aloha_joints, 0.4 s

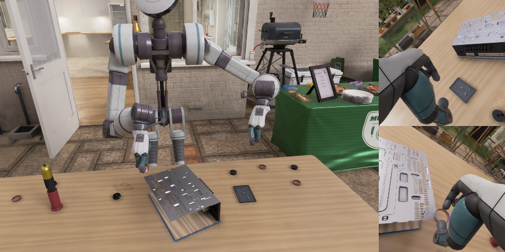R joints 15 13 -24 126 -8 -96 35, 535 -108 148, 0 -1 -100, 98 -19 0, 16, tips 24 33 133, 26 83 135, 8 56 78. L joints 3 60 4 122 62 -66 1, 523 396 234, 0 0 -100, -90 43 0, 28, tips 24 -24 133, 25 -92 135, 9 -55 93. Torso joints 559. Base. Camera 1485 -25 782, -90 12 -42, 13 99 -1
[0.058, 1.048, 0.069, 2.131, 1.084, -1.159, 0.021, 0.24, 0.024, -0.024, 0.133, 0.025, -0.092, 0.135, 0.009, -0.055, 0.093, 0.258, 0.227, -0.414, 2.196, -0.142, -1.673, 0.609, 0.14, 0.024, 0.033, 0.133, 0.026, 0.083, 0.135, 0.008, 0.056, 0.078, 0.559, 0.000, 0.000, 0.000]

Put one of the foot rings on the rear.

[0.056, 1.047, 0.070, 2.130, 1.086, -1.157, 0.019, 0.24, 0.024, -0.024, 0.133, 0.024, -0.092, 0.135, 0.009, -0.055, 0.093, 0.319, 0.219, -0.458, 2.141, -0.136, -1.681, 0.652, 0.01, 0.024, 0.040, 0.131, 0.027, 0.076, 0.133, 0.008, 0.056, 0.078, 0.559, 0.000, 0.000, 0.000]
